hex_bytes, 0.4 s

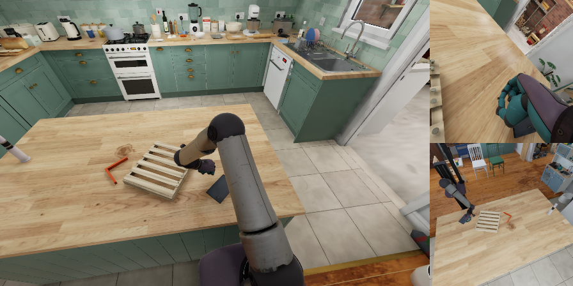R -39 773 536, 3 100 1, 91 -3 41, 0, tips 17 40 106, 19 51 107, 7 44 67, -10 41 60, -21 41 54. Base. Camera 809, 0 71 71, 100 0 0

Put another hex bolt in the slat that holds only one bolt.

8C3BD18F48017FF77BFF4800800800800800800800800800800800800800800800800800800
